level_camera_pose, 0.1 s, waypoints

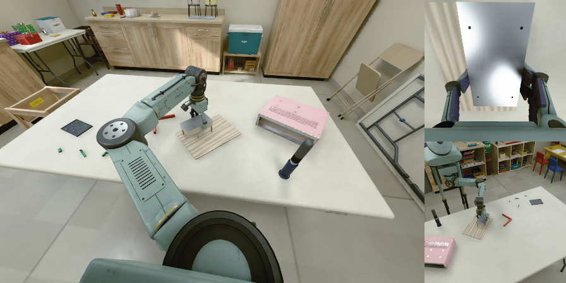R -66 502 572, 0 100 0, -58 0 81, 80. Base. Camera 579, 0 75 66, 100 0 0
R483625393500600500442500581080 B500500500

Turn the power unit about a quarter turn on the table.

R484623395500600500455500589060
